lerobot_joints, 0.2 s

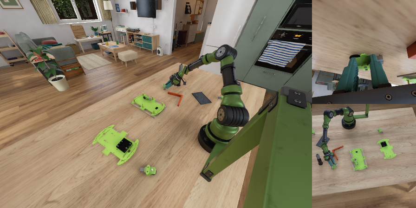R joints 56 53 29 86 18 34 -114, 519 -235 32, 58 26 -77, -61 76 -20, 26. Camera 37 439 553, 50 -54 -67, -73 -68 0
{"j1.pos": 55.9, "j2.pos": 52.5, "j3.pos": 28.9, "j4.pos": 86.4, "j5.pos": 17.8, "j6.pos": 34.4, "j7.pos": -114.2, "grip.pos": 28}

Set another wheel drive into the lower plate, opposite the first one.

{"j1.pos": 55.9, "j2.pos": 52.5, "j3.pos": 28.9, "j4.pos": 86.4, "j5.pos": 17.8, "j6.pos": 34.4, "j7.pos": -114.2, "grip.pos": 0}
